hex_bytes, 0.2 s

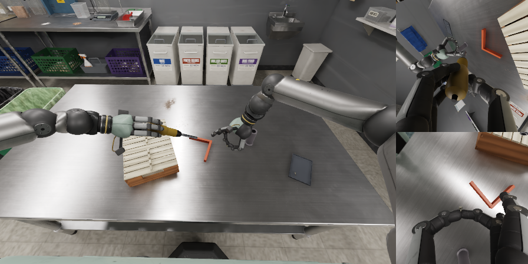R 134 564 416, -39 91 -12, -58 -14 80, 0, tips 0 -9 129, 23 78 145, 0 5 130, -23 78 145. L -152 424 385, 86 44 27, -52 71 47, 30, tips 0 19 144, 23 -12 144, 0 -29 146, -23 -14 145. Base. Camera 698, 0 75 66, 100 0 0

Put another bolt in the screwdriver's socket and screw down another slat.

97399684A7DB88B990FFF800800800800800800800800800800800800800800800800800800E22800800800800800800800800800800800800800800800
